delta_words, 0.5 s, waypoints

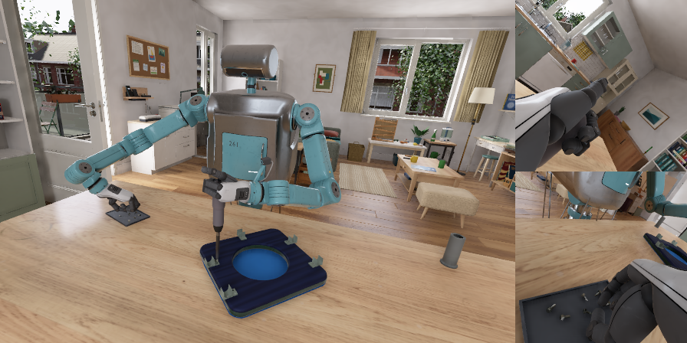R -469 478 876, 2 96 27, 100 -4 4, 0, tips 18 36 106, 19 58 108, 7 43 74. L -140 233 620, -95 -10 31, 31 5 95, 0, tips 65 -95 79, 22 -33 67, 5 -29 62. Base. Camera 497, 2 30 95, 100 -7 0

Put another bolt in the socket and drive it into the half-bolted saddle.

R down 1 near 1 tipaway 0 open 1t500500500i500500500m500499499 L down 6 near 2 tipaway 0t498499500i500497495m501495496 B500500500
